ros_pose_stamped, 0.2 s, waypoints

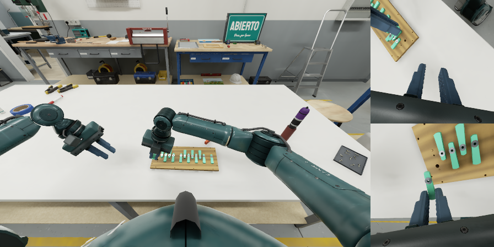R 422 132 85, -3 33 -94, -13 -94 -32, 12. L 399 293 139, 1 -47 -88, -50 76 -41, 24. Base. Head 0 42. Camera 113 0 547, 74 0 -67, 0 -100 0
right_pose: {position: {x: 0.4219, y: 0.1323, z: 0.0854}, orientation: {x: -0.984, y: 0.060, z: 0.025, w: 0.164}}
right_gripper: {position: 0.0122}
left_pose: {position: {x: 0.3995, y: 0.2928, z: 0.1393}, orientation: {x: 0.252, y: -0.937, z: 0.236, w: 0.057}}
left_gripper: {position: 0.0239}
base: {forward: 0.0000, left: 0.0000, turn_left: 0.000}
head: {pan: 0.003, tilt: 0.733}

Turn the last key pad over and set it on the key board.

right_pose: {position: {x: 0.4365, y: 0.1338, z: 0.0738}, orientation: {x: -0.998, y: 0.034, z: 0.006, w: 0.061}}
right_gripper: {position: 0.0004}
left_pose: {position: {x: 0.4074, y: 0.3107, z: 0.1393}, orientation: {x: 0.256, y: -0.955, z: 0.145, w: 0.033}}
base: {forward: -0.0005, left: -0.0003, turn_left: 0.000}
